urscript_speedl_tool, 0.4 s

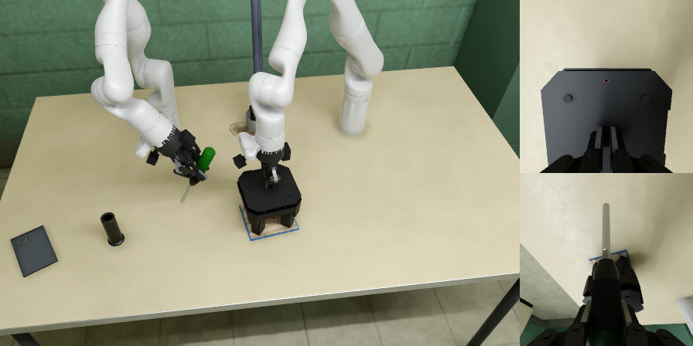R -164 891 848, 57 82 -4, 6 0 100, 30. L 20 951 861, 0 100 0, -27 0 96, 7. Camera 1121, 0 73 68, 100 1 0

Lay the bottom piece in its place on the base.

speedl(in_tool([0.000, 0.000, 0.000, 0.00, 0.00, 0.00]), a=5) # right
rq_move(254) # right
speedl(in_tool([0.002, 0.003, 0.018, -0.09, 0.09, 0.00]), a=5) # left
rq_move(255) # left
